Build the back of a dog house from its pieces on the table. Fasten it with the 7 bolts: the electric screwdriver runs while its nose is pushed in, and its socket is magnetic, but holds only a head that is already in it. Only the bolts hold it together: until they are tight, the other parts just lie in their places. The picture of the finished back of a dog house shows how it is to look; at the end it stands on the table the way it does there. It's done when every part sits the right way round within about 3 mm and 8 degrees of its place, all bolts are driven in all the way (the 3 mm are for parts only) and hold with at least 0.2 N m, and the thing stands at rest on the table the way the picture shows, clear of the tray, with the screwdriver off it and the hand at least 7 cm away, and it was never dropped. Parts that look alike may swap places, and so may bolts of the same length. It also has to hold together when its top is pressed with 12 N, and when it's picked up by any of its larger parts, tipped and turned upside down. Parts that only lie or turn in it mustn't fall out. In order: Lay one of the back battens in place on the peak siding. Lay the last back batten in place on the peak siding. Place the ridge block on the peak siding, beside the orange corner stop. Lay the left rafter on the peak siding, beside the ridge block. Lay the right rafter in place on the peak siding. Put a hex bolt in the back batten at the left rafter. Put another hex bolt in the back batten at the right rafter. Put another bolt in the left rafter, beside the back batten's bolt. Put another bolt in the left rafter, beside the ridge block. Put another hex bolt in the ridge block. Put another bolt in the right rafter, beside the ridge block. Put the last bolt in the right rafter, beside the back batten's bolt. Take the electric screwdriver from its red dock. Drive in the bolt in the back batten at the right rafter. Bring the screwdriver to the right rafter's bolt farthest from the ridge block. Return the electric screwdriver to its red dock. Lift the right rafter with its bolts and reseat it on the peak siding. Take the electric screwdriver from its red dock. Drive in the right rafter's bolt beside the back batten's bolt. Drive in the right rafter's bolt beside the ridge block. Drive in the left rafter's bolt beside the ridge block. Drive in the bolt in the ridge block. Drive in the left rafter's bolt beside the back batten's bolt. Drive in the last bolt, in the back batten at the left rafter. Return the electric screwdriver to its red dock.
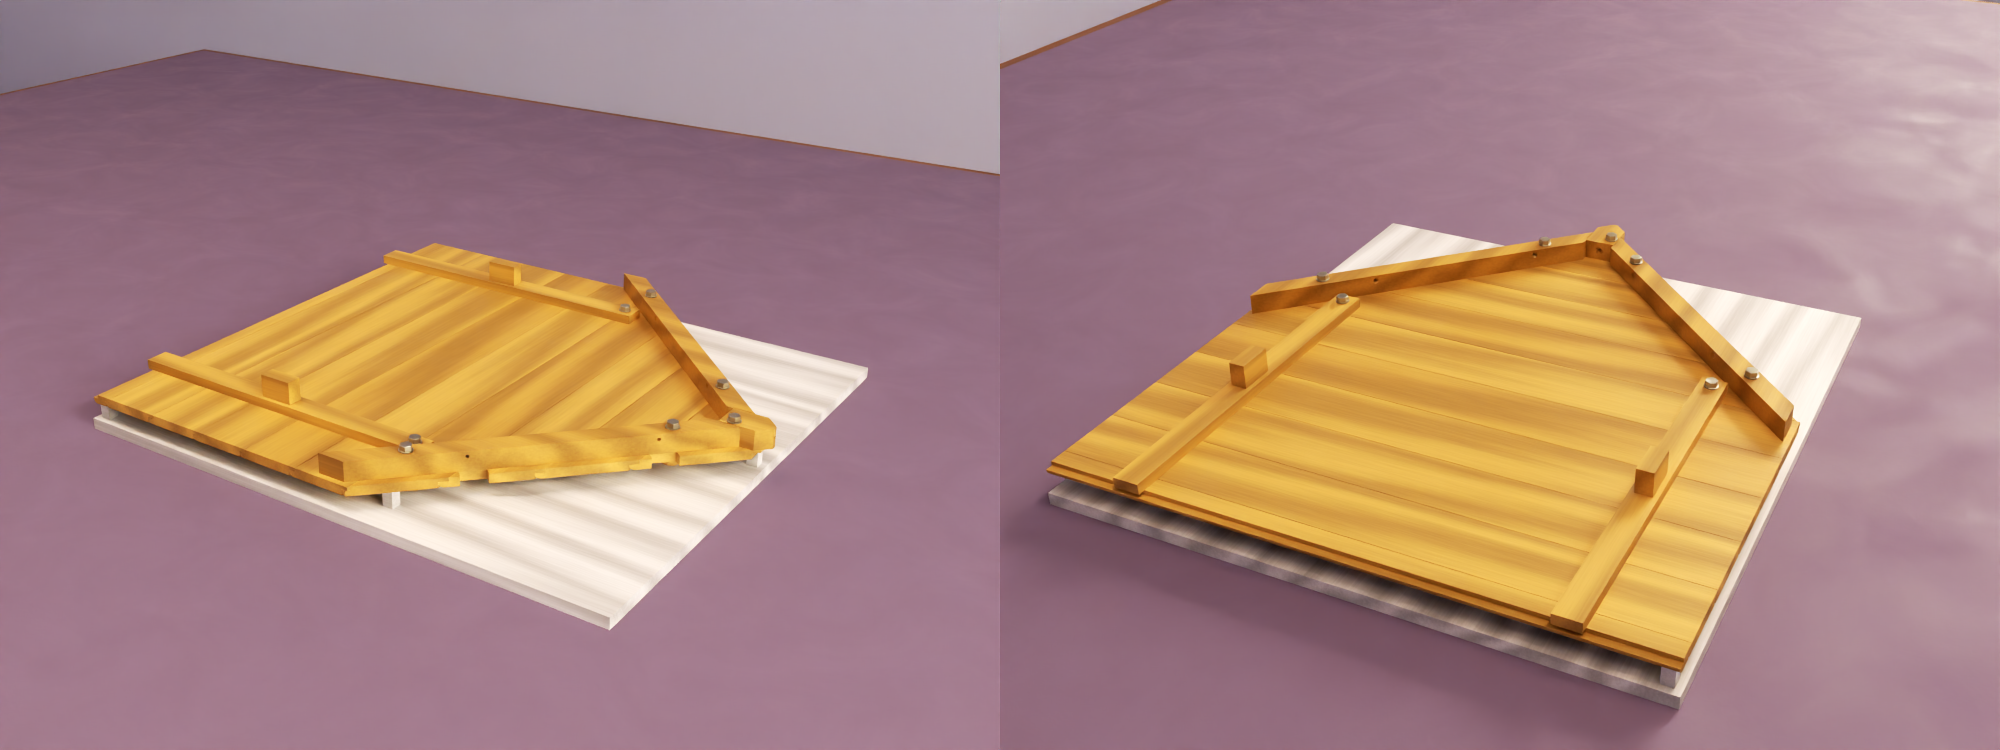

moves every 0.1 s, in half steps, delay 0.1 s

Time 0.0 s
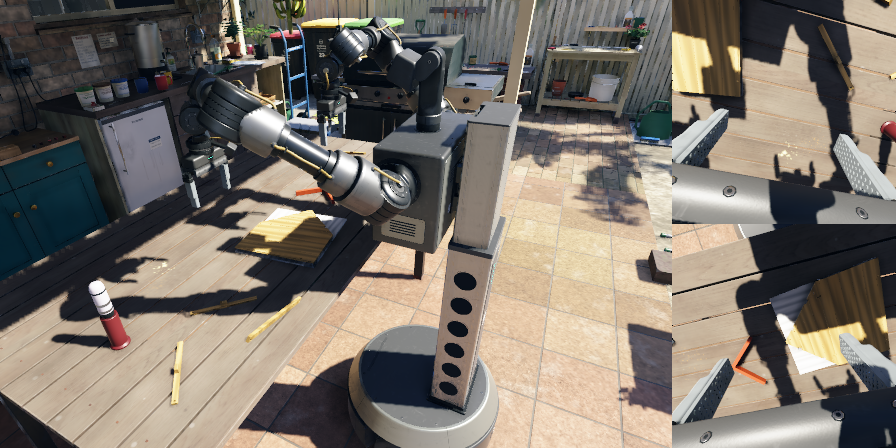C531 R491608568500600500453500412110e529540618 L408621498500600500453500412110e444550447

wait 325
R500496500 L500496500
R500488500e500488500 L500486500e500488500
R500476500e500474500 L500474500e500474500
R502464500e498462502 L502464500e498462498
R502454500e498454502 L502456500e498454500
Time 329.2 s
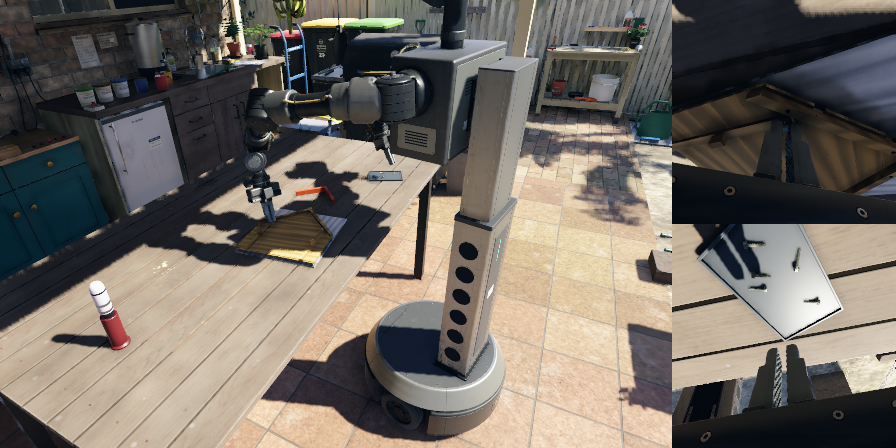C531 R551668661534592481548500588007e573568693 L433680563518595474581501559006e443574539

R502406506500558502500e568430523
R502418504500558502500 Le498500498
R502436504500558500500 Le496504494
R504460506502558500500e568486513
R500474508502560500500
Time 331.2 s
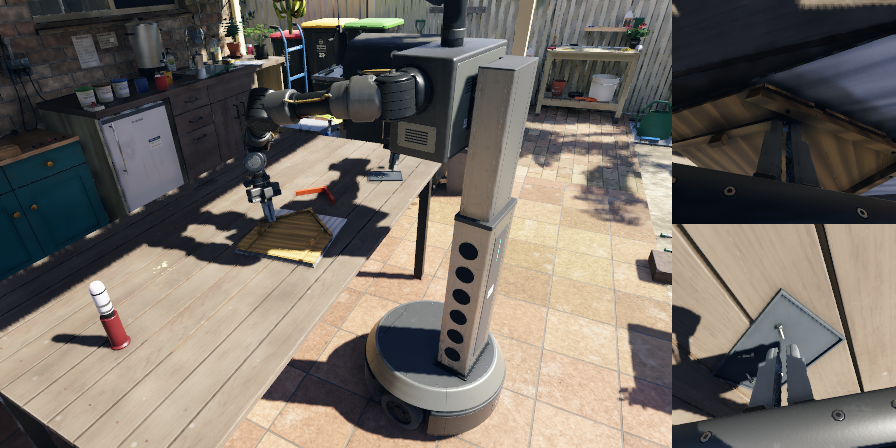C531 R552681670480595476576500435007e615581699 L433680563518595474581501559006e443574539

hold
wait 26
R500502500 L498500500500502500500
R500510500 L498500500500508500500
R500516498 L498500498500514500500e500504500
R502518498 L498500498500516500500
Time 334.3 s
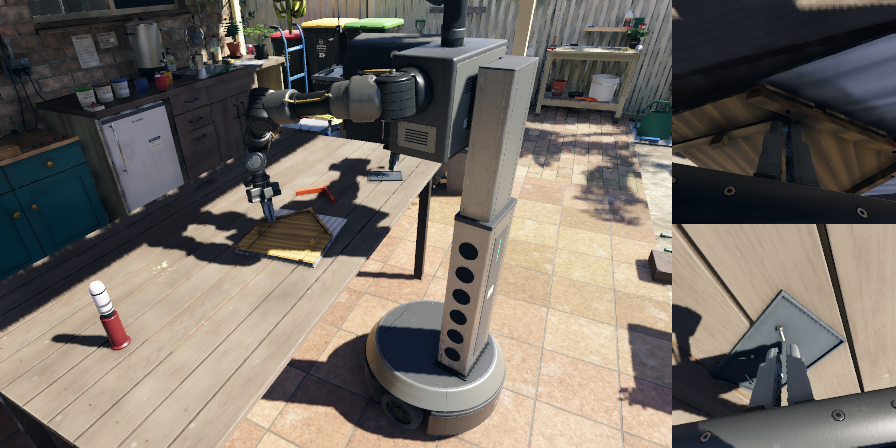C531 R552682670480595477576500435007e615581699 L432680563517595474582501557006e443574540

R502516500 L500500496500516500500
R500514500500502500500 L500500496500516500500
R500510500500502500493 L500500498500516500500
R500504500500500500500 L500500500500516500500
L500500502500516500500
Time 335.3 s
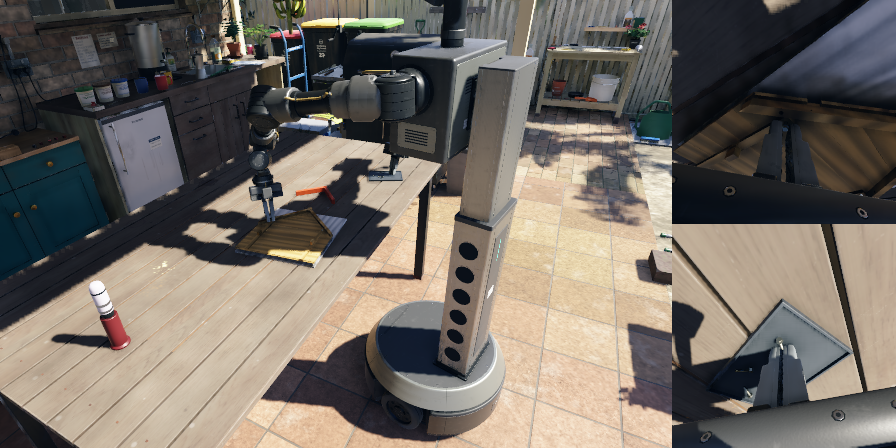C531 R552686670480595477576500435002e614584699 L432680563509595470595500530006e444573542

L500500494500516500500
L502500496500516500500e498506492
L504500498500516500500
L502500500500516500500
L500500500498512500500
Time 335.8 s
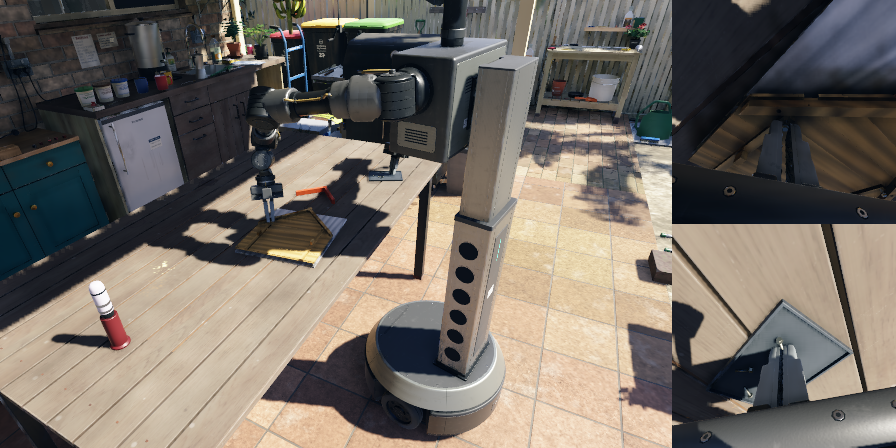C531 R552686670480595477576500435002e614584699 L432680563505595469599500516006e444574541

L500500500498506500500
L500500500500502500514
L500500500500500500507
L500500500500500500500
L500500500
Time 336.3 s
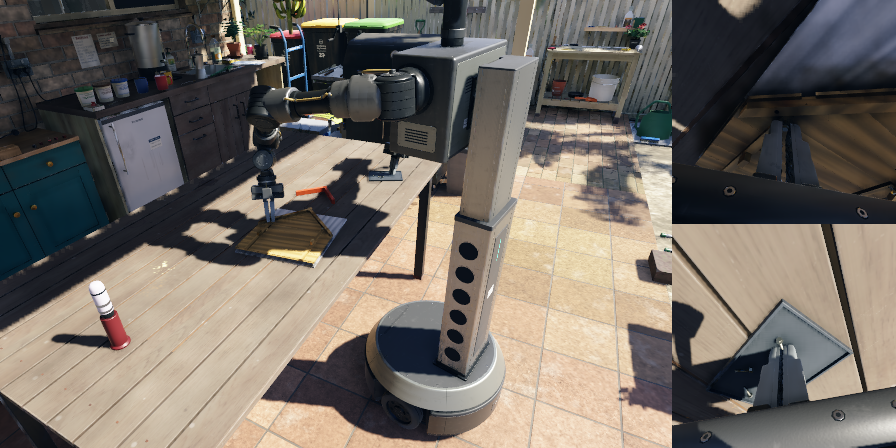C531 R552686670480595477576500435002e614584699 L432680563503595468599501510010e444573541

hold
hold
hold
hold
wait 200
L500488498500494500500
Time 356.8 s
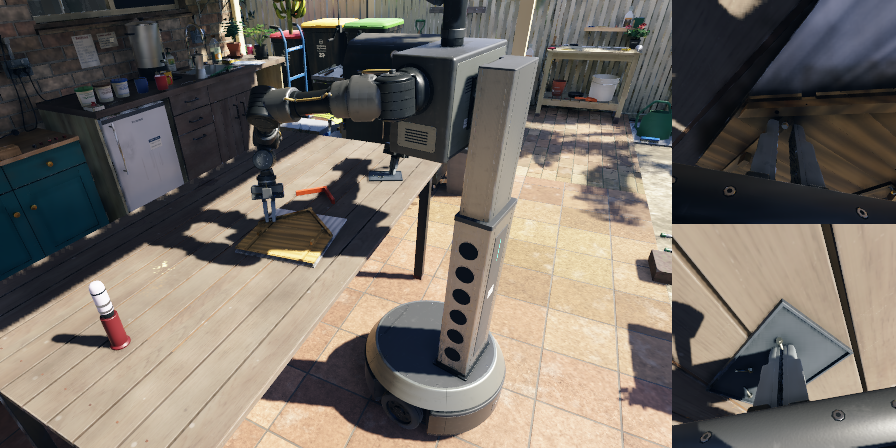C531 R552686670480595477576500435002e614584699 L432680563503595468599501510013e444573542

L502474498498488500500
L502466500494470498500
L502468504492454496500
L502486506490446496500
L502508504490446496500
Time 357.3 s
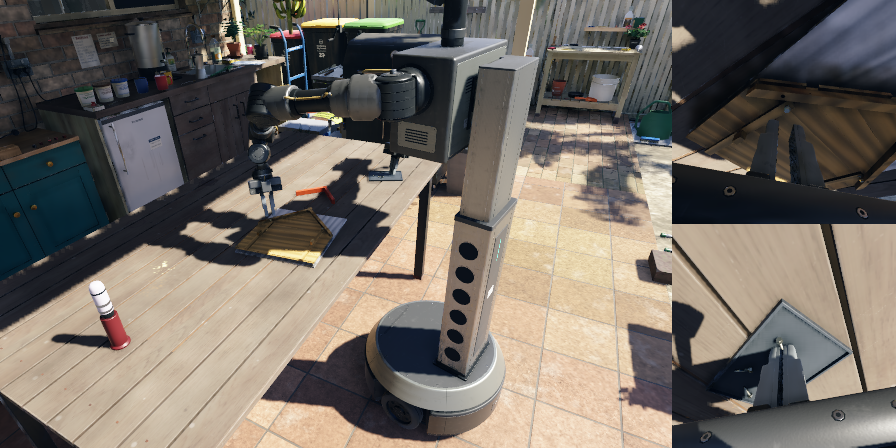C531 R552686670480595477576500435002e614584699 L432673563512593466594500534013e444572542

L502520502492458496500
L502518502496474496500
L502512500498488498500
L500504500500496500500
hold
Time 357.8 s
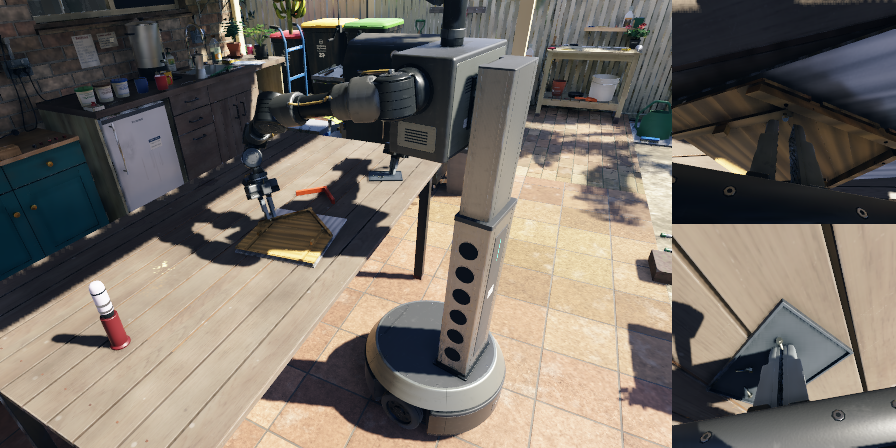C531 R552686670480595477576500435002e614584699 L433677564524591467581500559013e448579547

hold
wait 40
L500502500
L498510500
L498514500
L500514498
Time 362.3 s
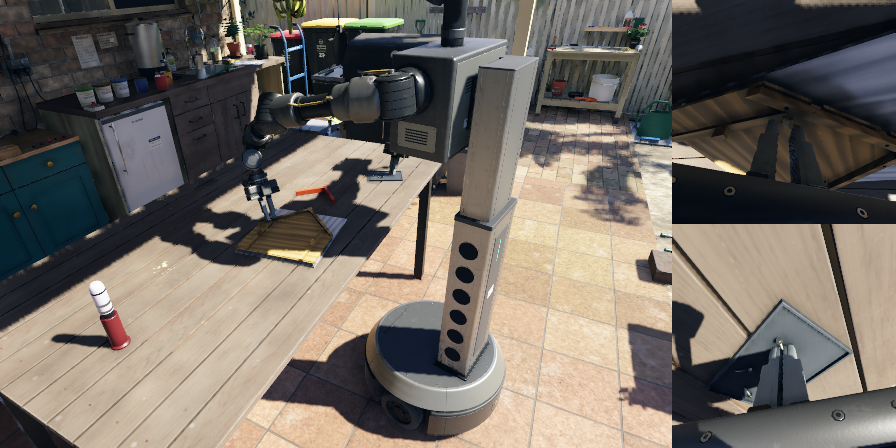C531 R552686670480595477576500435002e614584699 L432678564524591467581500559013e448580548

L500508498
L500504500
hold
L500500500500500500487
hold
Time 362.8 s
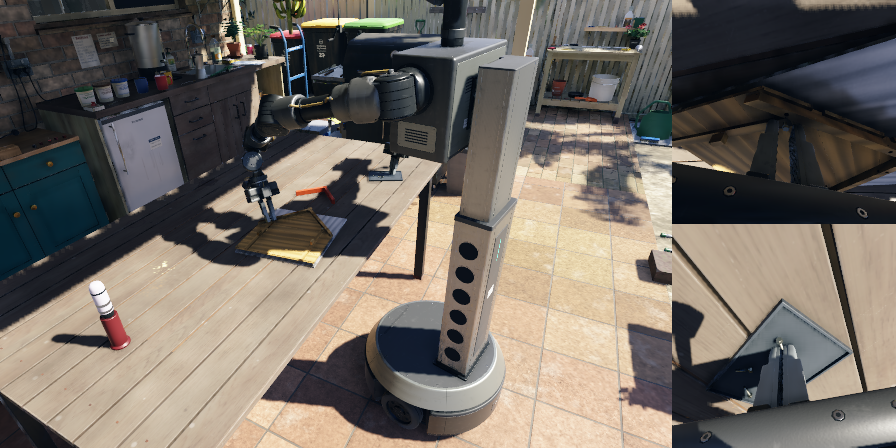C531 R552686670480595477576500435002e614584699 L432680564524591467581500559013e449581548

hold
hold
hold
hold
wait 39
L500500500502500502500
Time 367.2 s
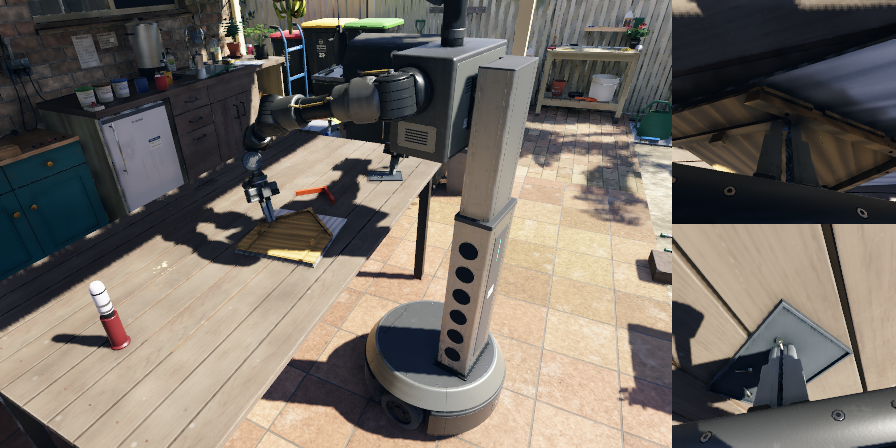C531 R552686670480595477576500435002e614584699 L432680564524591467581500559006e449581548

L500500500504500504500
L500500498504500504500
L500498498506500502500
L500498498506500502500
hold
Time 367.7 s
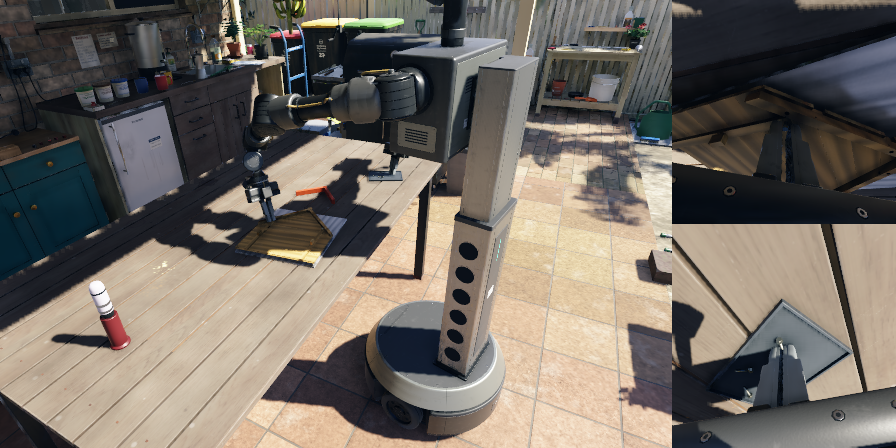C531 R552686670480595477576500435002e614584699 L432680563522593470581500559006e446580544

L500498500504500502500
L500498500506498504500
hold
L502500498504500502500
L502502498504500502500
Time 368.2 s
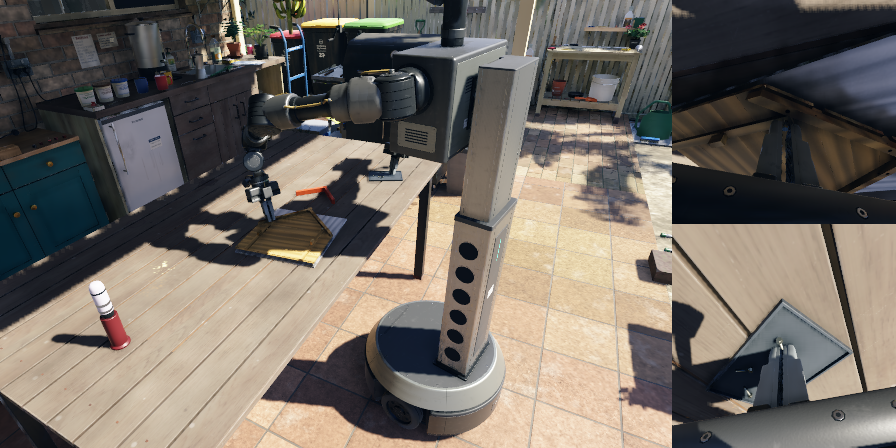C531 R552686670480595477576500435002e614584699 L432680563520595474581499559006e444578539

L502502500506500504500
L500500500506500504500
hold
L500500500504500502500
L500500500506500502500
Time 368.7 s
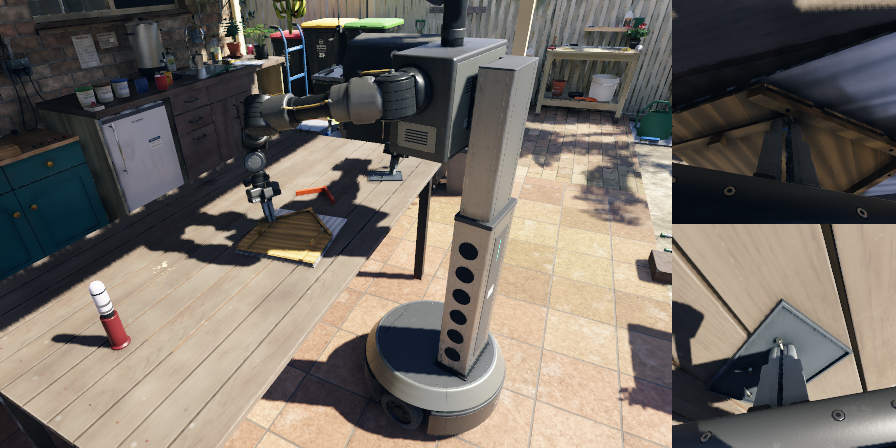C531 R552686670480595477576500435002e614584699 L432680563517596478581499559006e442577534

L500498498
L500498498502500502500
L500502500
L498504500
L500504500
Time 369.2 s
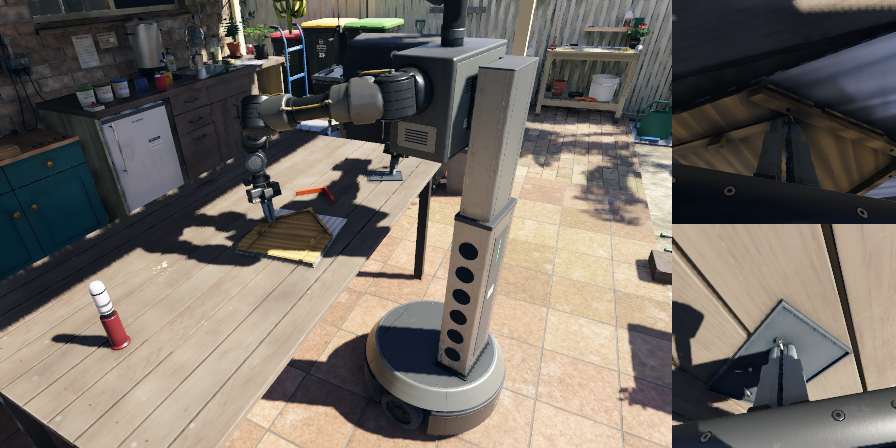C531 R552686670480595477576500435002e614584699 L432680563516597481581499559006e441576531

hold
hold
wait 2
L498502500500502500500
L498502500500508500500
L498502500500514500500
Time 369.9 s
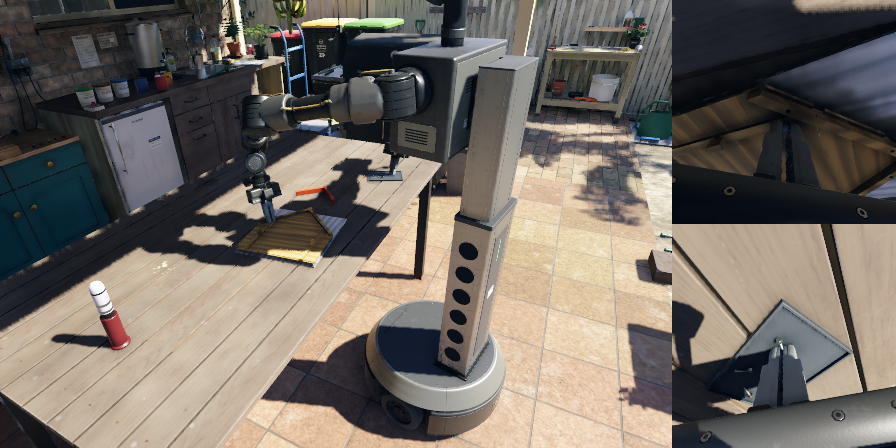C531 R552686670480595477576500435002e614584699 L432680563516597480582499558006e441577532

L498502500500516500500
L498502498500516500500
L500502498500516500500
L500502496500516500500
L502502498500516500500
